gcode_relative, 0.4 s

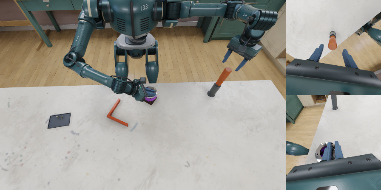R 452 100 104, -20 78 -60, 96 27 4, 11. L 399 473 255, 0 -1 -100, -82 -58 0, 61. Base. Camera 882 43 724, -56 0 -83, 2 100 -1

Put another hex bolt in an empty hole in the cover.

T1 G91 G1 X0.9 Y-4.7 Z-2.7 A13.0 B3.3 C0.2 S0.0
